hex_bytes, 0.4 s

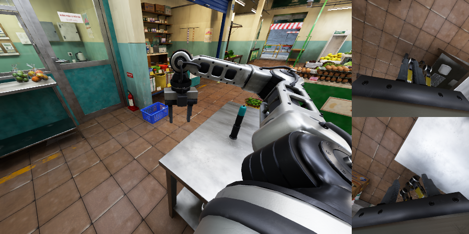R 15 261 390, -1 100 0, 99 1 11, 57. L -440 261 -47, 1 100 0, 50 0 87, 12. Base. Head -47 33. Camera 1295, 0 54 84, 100 0 0

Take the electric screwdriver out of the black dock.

989C267F37F480A9937A3800800800800800800E37800800800800800
